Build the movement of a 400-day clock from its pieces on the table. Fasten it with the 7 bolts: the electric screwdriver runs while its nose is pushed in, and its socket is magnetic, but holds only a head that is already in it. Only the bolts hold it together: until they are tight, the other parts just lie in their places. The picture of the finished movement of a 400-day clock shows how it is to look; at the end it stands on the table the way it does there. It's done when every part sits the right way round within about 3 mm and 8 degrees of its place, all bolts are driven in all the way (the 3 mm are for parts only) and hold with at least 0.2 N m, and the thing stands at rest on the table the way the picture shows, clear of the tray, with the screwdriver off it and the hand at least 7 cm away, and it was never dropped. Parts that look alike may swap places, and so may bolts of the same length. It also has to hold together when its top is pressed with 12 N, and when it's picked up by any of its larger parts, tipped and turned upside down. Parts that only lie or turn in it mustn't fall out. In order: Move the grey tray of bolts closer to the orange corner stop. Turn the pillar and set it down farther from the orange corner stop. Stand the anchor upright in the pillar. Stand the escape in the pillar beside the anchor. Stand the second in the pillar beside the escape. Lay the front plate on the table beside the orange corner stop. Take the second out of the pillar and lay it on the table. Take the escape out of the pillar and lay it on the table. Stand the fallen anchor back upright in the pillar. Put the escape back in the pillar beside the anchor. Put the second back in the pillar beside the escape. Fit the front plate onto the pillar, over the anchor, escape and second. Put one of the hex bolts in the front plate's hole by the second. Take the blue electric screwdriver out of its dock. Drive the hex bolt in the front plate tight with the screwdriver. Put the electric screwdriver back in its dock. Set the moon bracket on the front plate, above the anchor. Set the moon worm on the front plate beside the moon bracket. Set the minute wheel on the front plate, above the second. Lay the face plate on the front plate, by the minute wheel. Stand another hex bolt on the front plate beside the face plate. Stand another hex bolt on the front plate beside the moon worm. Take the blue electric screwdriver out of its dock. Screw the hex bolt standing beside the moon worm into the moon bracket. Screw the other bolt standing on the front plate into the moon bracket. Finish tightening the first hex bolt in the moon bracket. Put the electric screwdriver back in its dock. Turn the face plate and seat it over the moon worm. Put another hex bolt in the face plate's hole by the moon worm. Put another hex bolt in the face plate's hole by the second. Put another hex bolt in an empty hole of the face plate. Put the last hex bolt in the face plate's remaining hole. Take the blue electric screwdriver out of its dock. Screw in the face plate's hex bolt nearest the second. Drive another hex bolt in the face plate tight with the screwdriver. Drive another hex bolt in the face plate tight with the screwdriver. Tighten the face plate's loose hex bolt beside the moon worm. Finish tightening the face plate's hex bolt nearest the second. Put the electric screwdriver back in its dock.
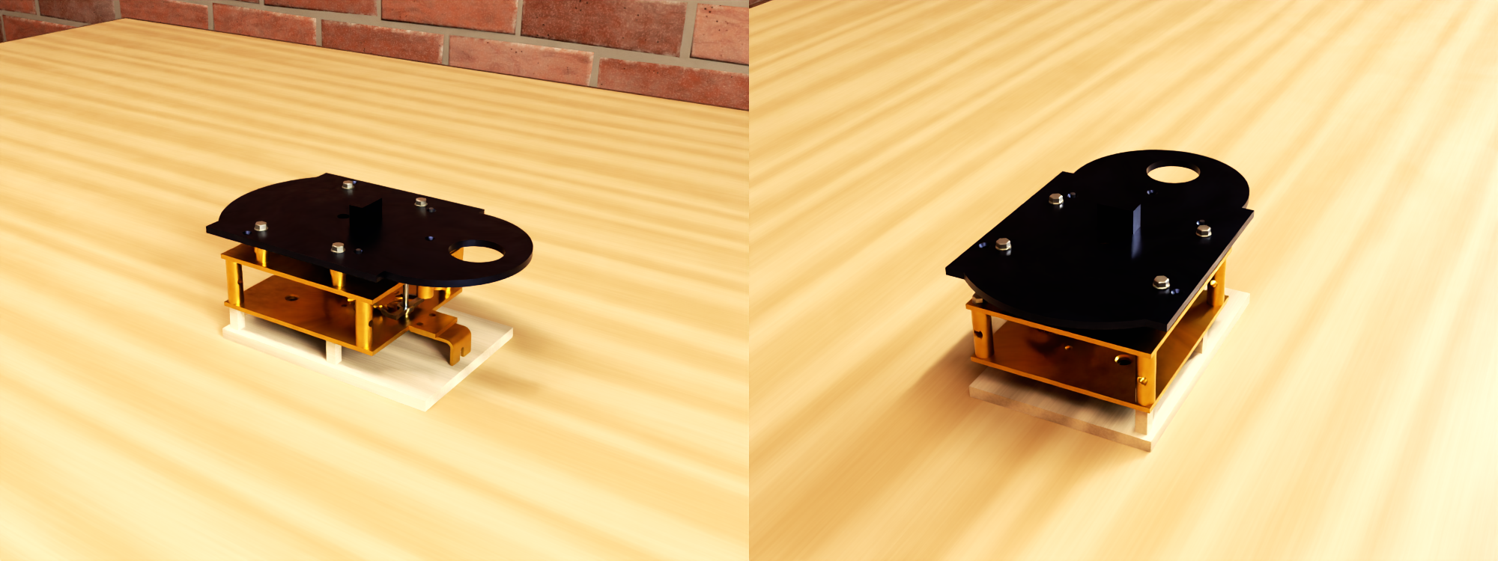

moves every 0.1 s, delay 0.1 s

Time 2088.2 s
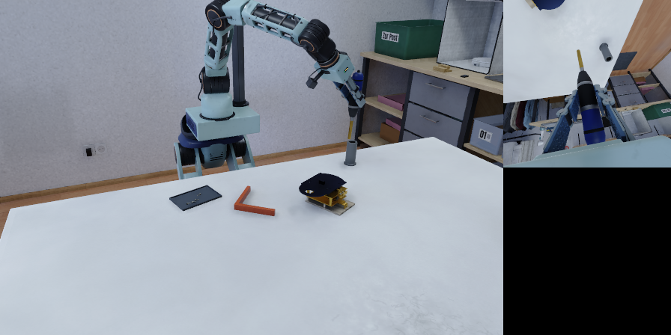C525 R583586562554574539442499582034e481523594

R514497547501488500500
R514502546501488499500
R514506547501488499500
R514513545502489499500
R513518542502489499500
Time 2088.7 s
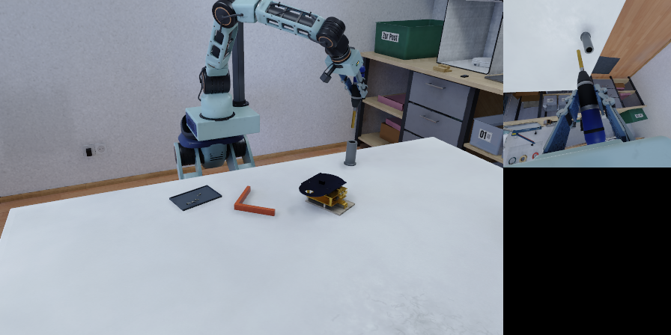C525 R592587590543573552424498565034e486521597

R511522535502491498500
R508525528501493499500
R505523519501496499500
R503519512501498499500
R500513505500499500500
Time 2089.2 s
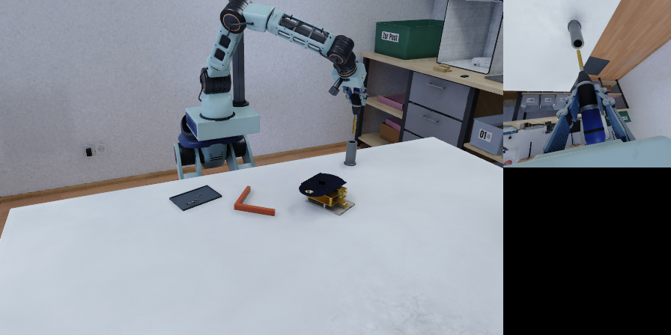C525 R597599606537571560416498555034e492525595

R499507501
R499503500
hold
hold
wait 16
R499501499
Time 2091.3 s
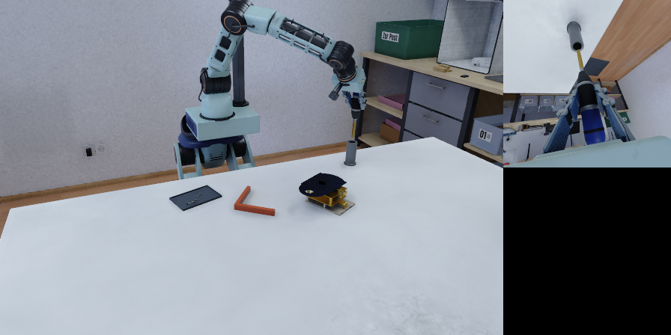C525 R597603606537571560416498554034e493526594

R499504499
R499511499
R499518499
R500523500
R500527500
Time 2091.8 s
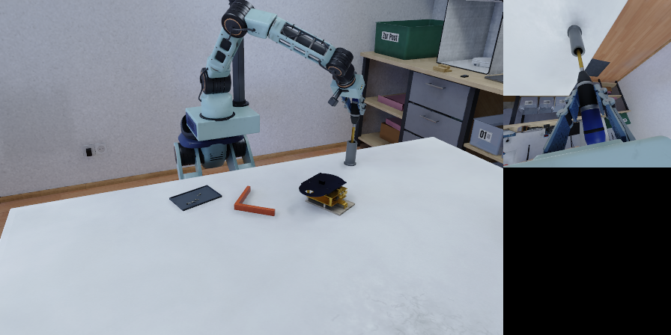C525 R597609606537571560416498554034e493528592

R500527500
R499526499
R499523499
R500518500
R500511500
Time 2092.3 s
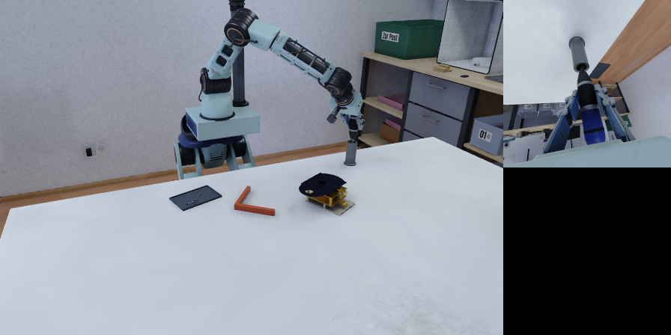C525 R597623606537571560416498554034e496534587

R499506500
hold
R500499499
hold
hold
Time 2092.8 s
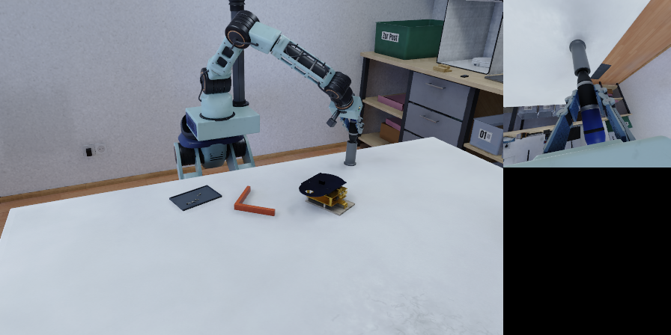C525 R597626606537571559416498554034e496536586

hold
R500500500
R500502500
R499503500
R499503500
R499503500
R499504500
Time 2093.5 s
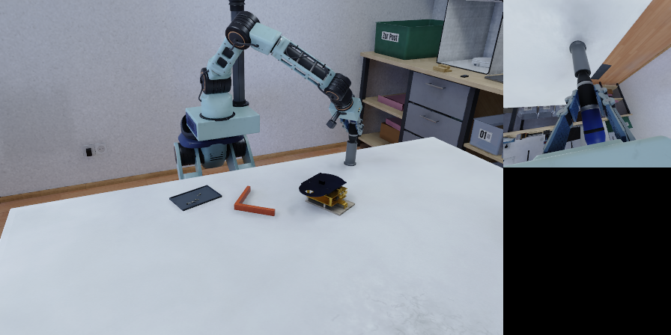C525 R597627606537571559416498554034e497537586

R499504500
R500503500
R500499500
hold
hold
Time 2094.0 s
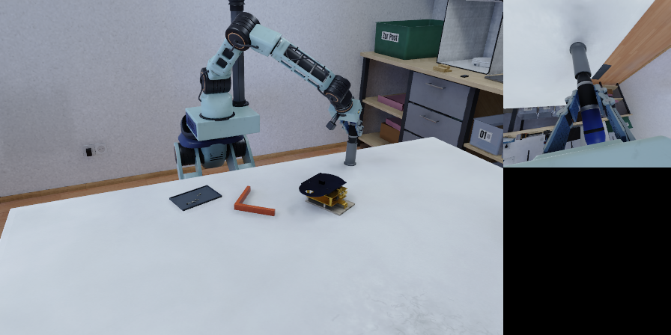C525 R597629606537571560416498554034e497537585

hold
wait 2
R500499500500500500514
R500500500500500500504
hold
hold
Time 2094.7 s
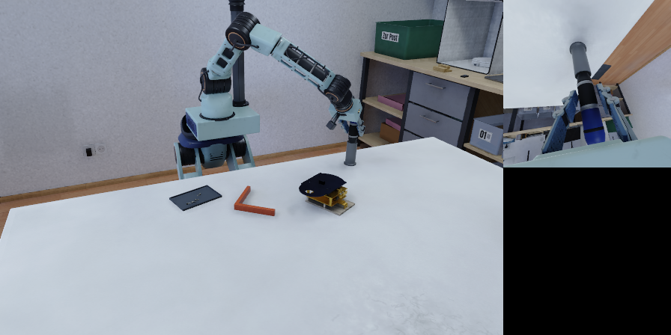C525 R597628606537571559416498554049e497537585

R499500500500500500527
hold
R500500500
hold
hold
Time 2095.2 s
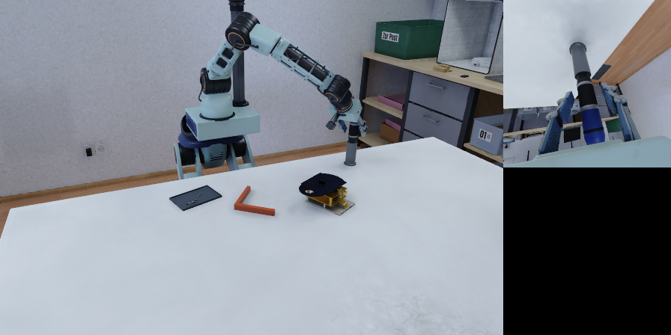C525 R597629606537571559416498554064e497537585

R500499499
R499498498
R497494495
R494489491
R492483486
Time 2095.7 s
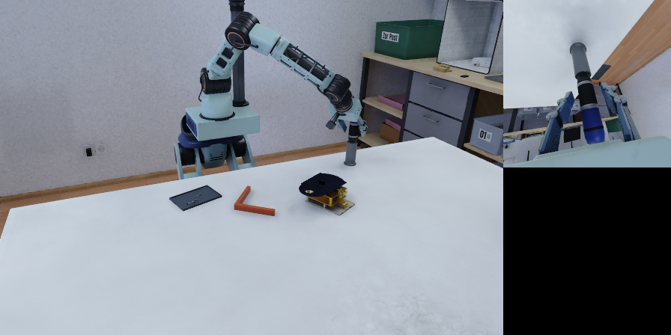C525 R596628605537571560416498554064e496537586

R489478483
R488477482
R489479483
R491483486
R494489492
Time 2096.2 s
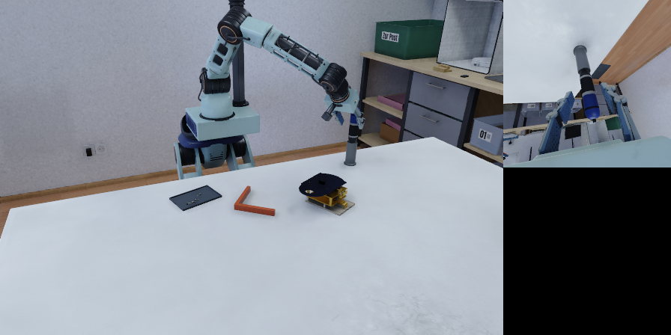C525 R590616596537572559416498555064e490532587

R497494495
hold
hold
hold
hold
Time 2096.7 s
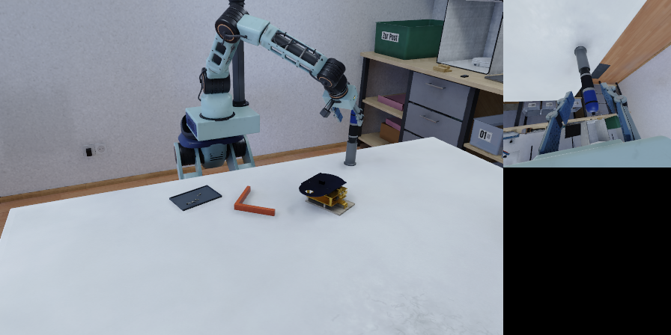C525 R589613594537571559416498554064e489532587

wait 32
R498501497500502502500
R495501492500505505460
R491503484500510510500
R488506476500515515500
R484508469500519519500
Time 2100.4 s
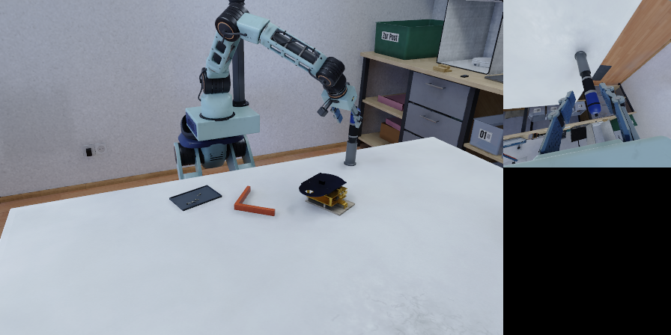C525 R587614591536573557419494559058e489530588

R481509463499523522500
R479510460497527523500
R479510460496528522500
R480509460496529520500
R480511461495529519500
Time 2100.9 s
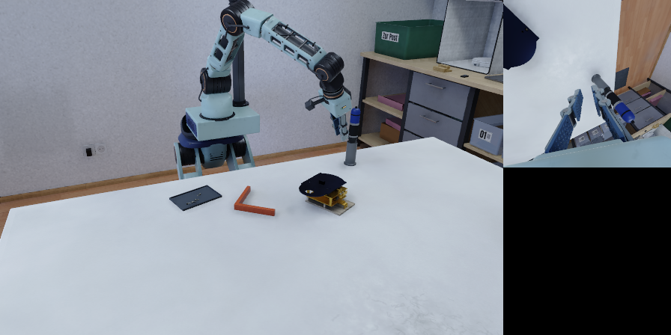C525 R577618571526588540464470588024e494527593

R479511460494530518500
R480510461493531517500
R480509461492531515500
R480510462491531514500
R481512464491529511500
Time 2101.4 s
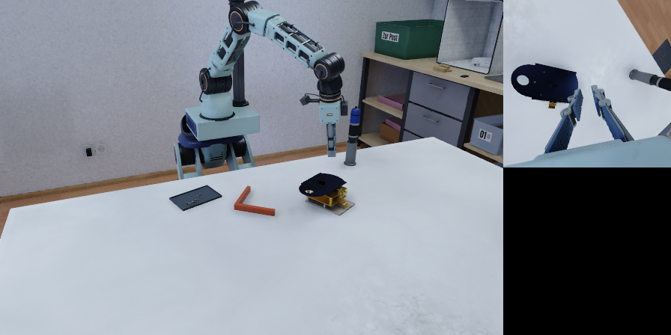C525 R566623550513597519527478594024e500528596

R483514466491527509500
R486515474492522507500
R491514483494515504500
R495512491496508502500
R498509496
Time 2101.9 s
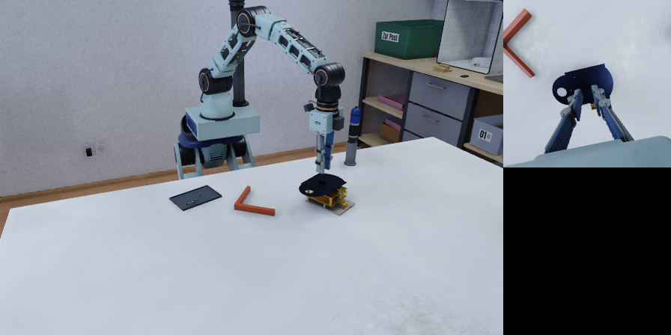C525 R559631535502600502568497574024e506531596

hold
R500501500
hold
hold
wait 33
R500502500
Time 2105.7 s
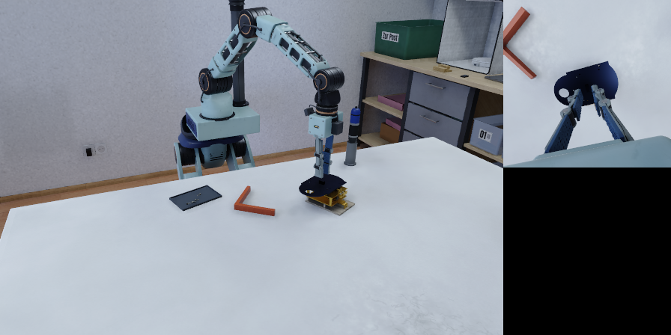C525 R559633534501600501569499572024e506532596

R500505500
R500510500501500500500
R500513500
R500513499501500500500
R500511500
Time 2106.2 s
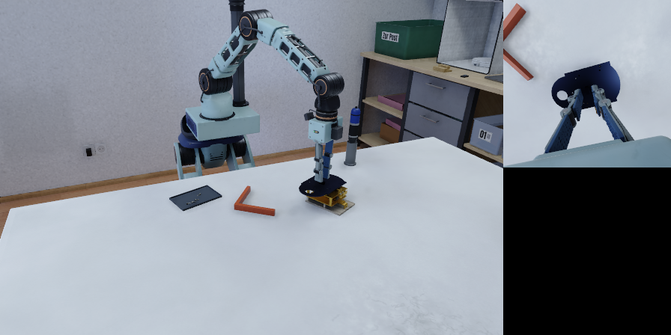C525 R559638534501600502569498572024e507533595

R500507500
R500505500
hold
R500501500
hold
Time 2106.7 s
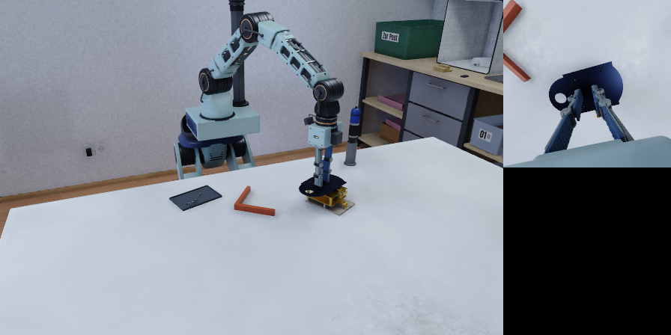C525 R559641534501600502569498572024e508535594

hold
hold
R500500500500500501476
hold
hold
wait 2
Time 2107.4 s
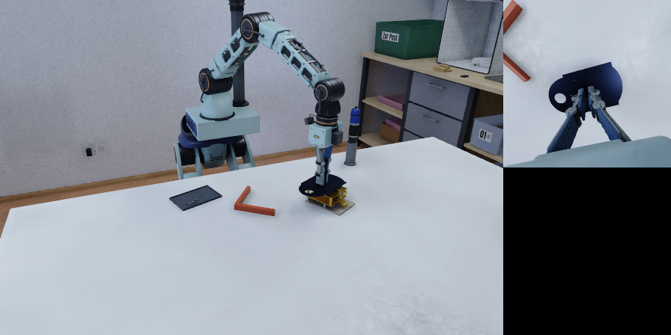C525 R559641534500600502569498572007e508535594

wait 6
R500499500
R500497500
R500494500
R500489500
R500487500
R500487500
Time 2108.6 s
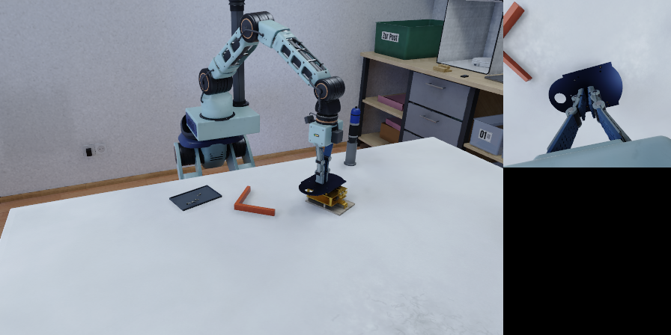C525 R558639534500600502569498572007e508534594

R501490500
R501494500
hold
hold
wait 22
R501498501500498499500
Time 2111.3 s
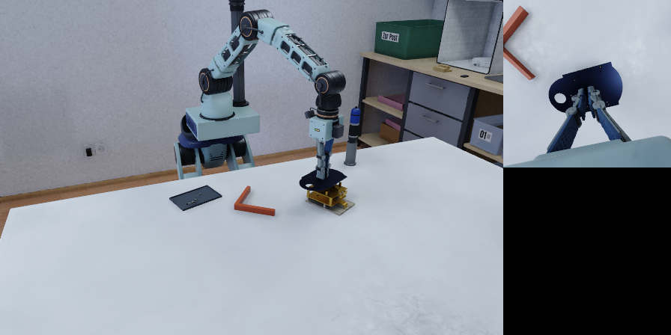C525 R559635534500600502569498572007e507533595

R502498502500495499500
R505498504500489500500
R509498506500483500500
R512498508500478500500
R513498510500474500500
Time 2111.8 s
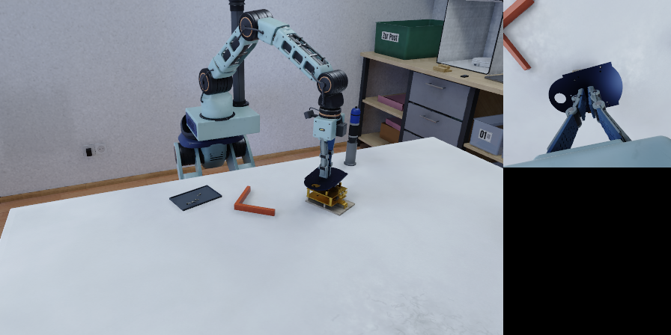C525 R561635535501600502557498582007e507533595

R515499511501471499500
R516499511501471499500
R515498511500471500500
R516498511500470500500
R515498510500470499500
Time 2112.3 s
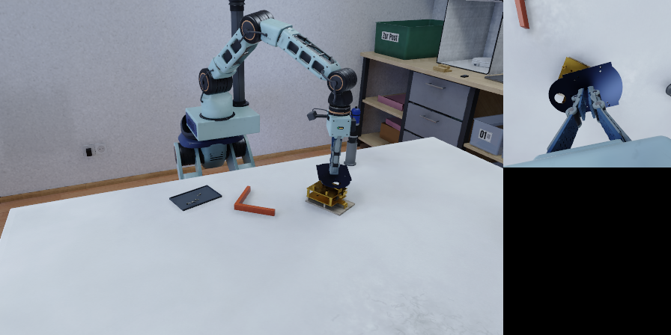C525 R569635541499600502501498600007e508535595

R515499510501470499500
R515498510500471499500
R516499511500470500500
R514499510500473500500
R512499508500477499500
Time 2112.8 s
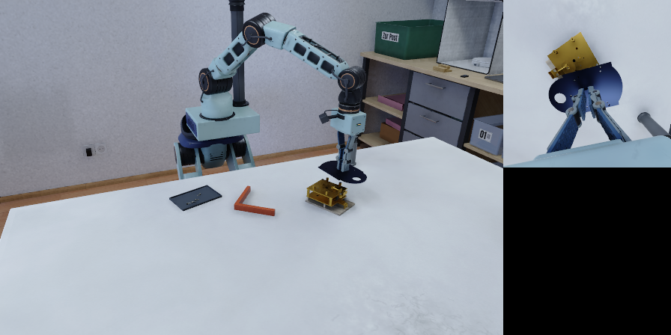C525 R577635546498600502447497585007e510537593

R509498506500482499500
R506498504500489500500
R504498503500494500500
R501498501500497500500
hold
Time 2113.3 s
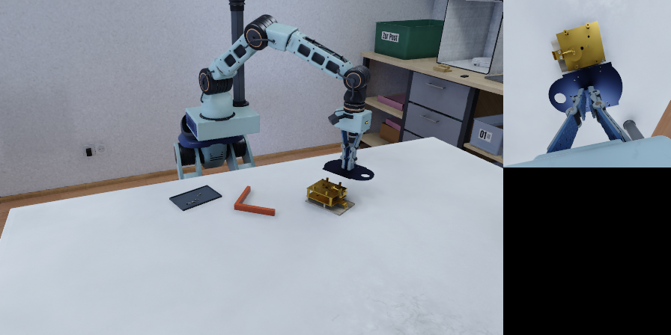C525 R581635548499600502428498569007e512539593

hold
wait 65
R499499499
R497499497
R494499494
R489499489
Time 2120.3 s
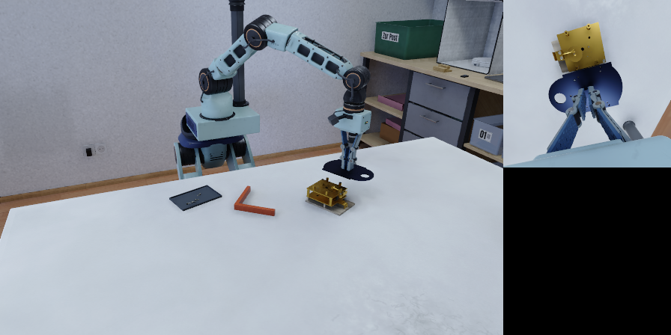C525 R580635548499600502428498569007e511539593

R484499484
R481500480
R479502478
R479502478
R481502480
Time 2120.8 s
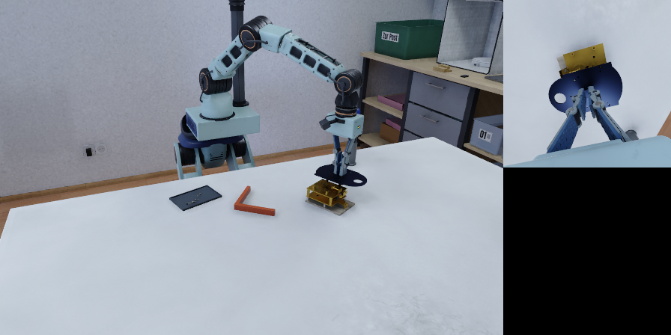C525 R573636540499600502428498569007e507540589

R485503485499500499500
R489504489
R494504495
R498503498
R499502500
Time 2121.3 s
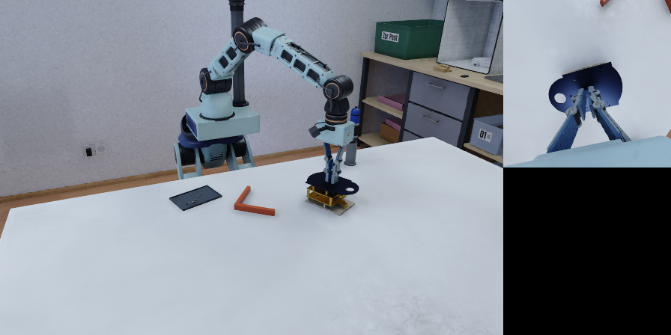C525 R564639531500600502427499569007e503541586

R500500500
hold
hold
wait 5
R499498501500501500500
hold
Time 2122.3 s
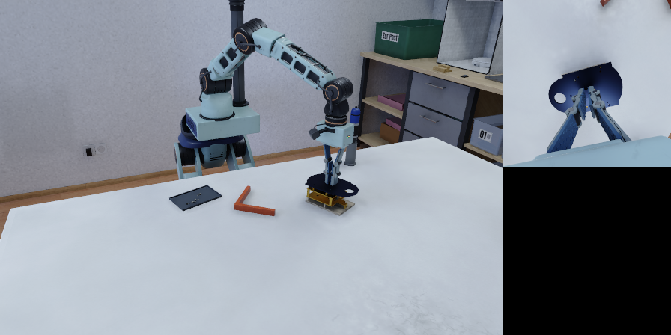C525 R564640531500600501428499569007e503541586

R500497500
hold
hold
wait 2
R500499500
R500499500500499501500
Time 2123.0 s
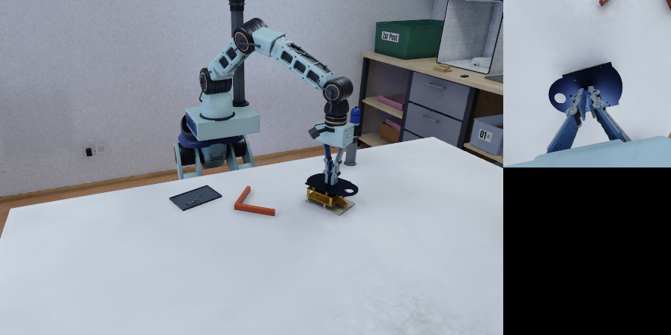C525 R564640531500600501428499570007e503541586

R500499499
hold
hold
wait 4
R500499501
R500501500
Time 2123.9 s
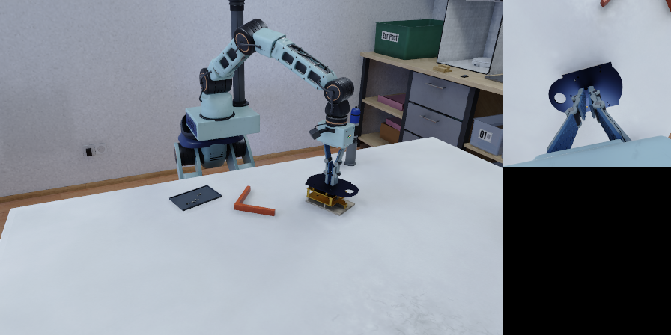C525 R564640531499600501428498569007e504541586

R500501500
hold
hold
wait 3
R500501500500500500514
R500501500500500500504
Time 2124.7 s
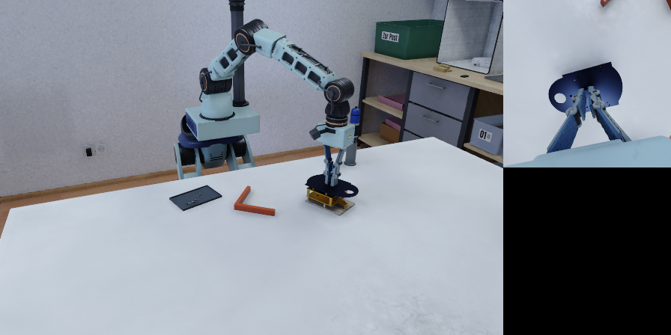C525 R564640531498600501428498569007e504542586

hold
hold
hold
hold
R500500500500500500513
hold
